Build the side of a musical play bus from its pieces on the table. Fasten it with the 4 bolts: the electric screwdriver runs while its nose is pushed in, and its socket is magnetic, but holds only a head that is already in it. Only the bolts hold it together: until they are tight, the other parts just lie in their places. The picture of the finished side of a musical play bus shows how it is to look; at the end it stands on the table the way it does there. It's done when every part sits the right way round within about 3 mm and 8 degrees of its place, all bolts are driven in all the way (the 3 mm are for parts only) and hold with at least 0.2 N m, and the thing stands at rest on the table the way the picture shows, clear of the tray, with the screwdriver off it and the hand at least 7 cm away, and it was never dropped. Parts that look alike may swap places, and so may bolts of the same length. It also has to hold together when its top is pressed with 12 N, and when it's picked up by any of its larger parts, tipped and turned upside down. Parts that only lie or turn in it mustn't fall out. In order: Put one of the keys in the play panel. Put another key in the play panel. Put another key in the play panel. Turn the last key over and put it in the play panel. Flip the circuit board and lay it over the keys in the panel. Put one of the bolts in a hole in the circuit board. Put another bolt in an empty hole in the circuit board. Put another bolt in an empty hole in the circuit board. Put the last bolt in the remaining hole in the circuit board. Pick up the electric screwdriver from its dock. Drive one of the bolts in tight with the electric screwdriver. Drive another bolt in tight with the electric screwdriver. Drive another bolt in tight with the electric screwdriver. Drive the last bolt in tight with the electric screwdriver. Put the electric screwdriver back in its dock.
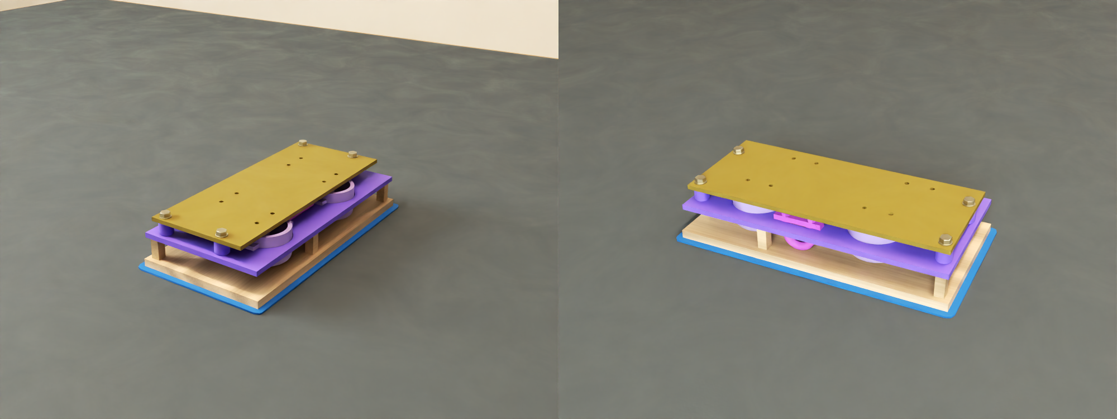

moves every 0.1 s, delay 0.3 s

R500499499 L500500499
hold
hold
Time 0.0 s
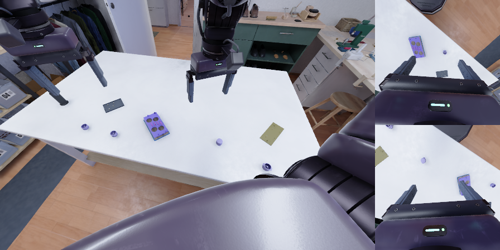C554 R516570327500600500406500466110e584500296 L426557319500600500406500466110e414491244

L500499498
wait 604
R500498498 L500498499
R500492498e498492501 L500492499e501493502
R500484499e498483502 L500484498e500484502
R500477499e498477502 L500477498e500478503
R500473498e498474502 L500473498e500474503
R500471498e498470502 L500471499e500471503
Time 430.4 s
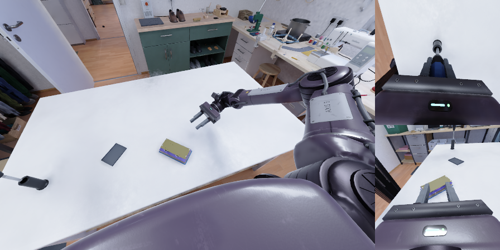C554 R507630343421531446444500583040e592554317 L326617277500600500466500594028e374537222

L502530498
L501532497
L501525497e499515504
L501516498
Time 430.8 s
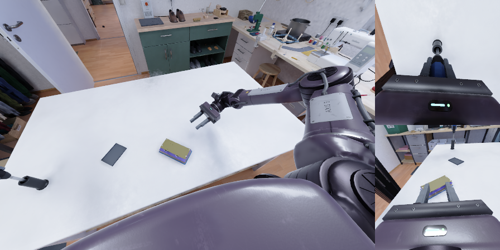C554 R507630343421531447444500583040e592554317 L327624278501600500466500594028e373539221

L501509499
L502505501
L502503500
L501501499
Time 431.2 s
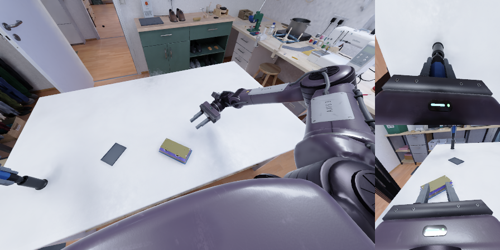C554 R507629343421531446444500583040e592553316 L327635277501600500466500594028e373544222

hold
hold
hold
hold
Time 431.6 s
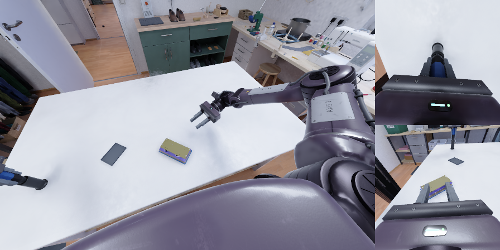C554 R507629343421531447444500583040e592553317 L327638277501600500466500594028e373545222

hold
L502498499500500500518
hold
L501495498
L501490498
L501482499
L501471501
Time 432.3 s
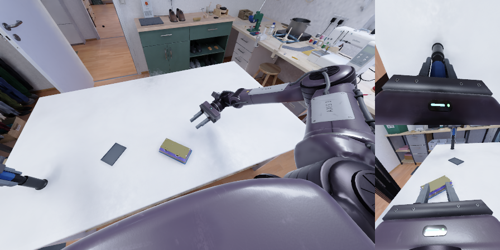C554 R507629343421531446444500583040e592553317 L327638277501600500466500594039e373545222

L501464501
L503462499
L503465498e502485503
L502470498e504482506
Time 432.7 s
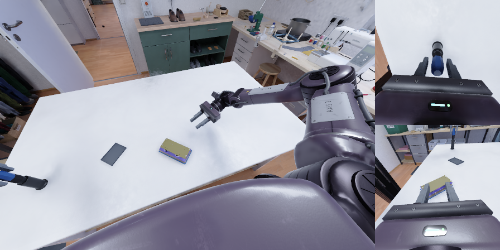C554 R507629343421531446444500583040e592553317 L327628277500600501466500594046e373542221

L501477499
L501485498e503489506
L501492498
hold
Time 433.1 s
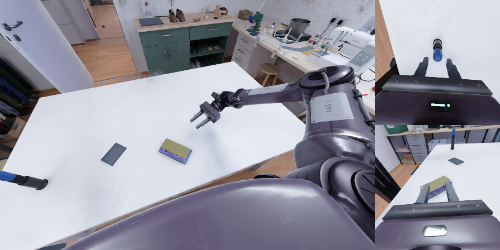C554 R507629343421531446444500583040e592553317 L327614277500600501466500594046e374536221

hold
L501499499
hold
hold
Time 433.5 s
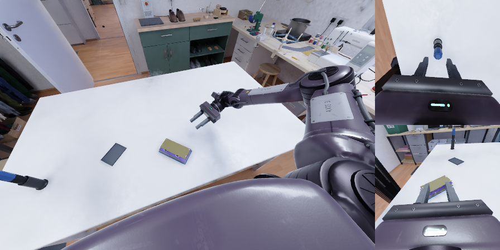C554 R507630343421531446444500583040e592554317 L327611277501600500466500594046e374534221

hold
hold
hold
hold
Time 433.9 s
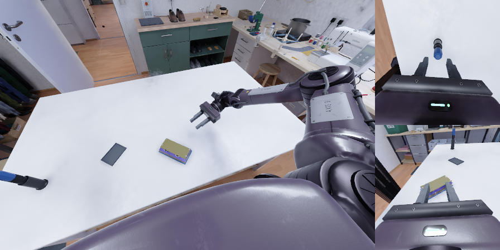C554 R507630343421531446444500583040e592554317 L327611277501600500466500594046e374534221

hold
hold
hold
hold
